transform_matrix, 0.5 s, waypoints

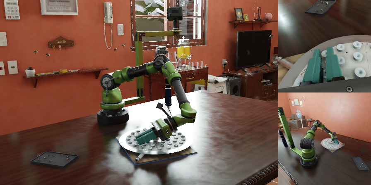R 414 -140 805, -43 -81 -40, -89 45 4, 12. Camera 1256 -786 1228, -77 60 -21, 62 79 -3
matrix: -0.147 -0.890 -0.432 0.414 -0.369 0.454 -0.811 -0.140 0.918 0.040 -0.395 0.805; gripper: 0.012

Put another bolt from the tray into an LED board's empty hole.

matrix: -0.148 -0.890 -0.432 0.417 -0.373 0.454 -0.809 -0.135 0.916 0.041 -0.399 0.816; gripper: 0.024
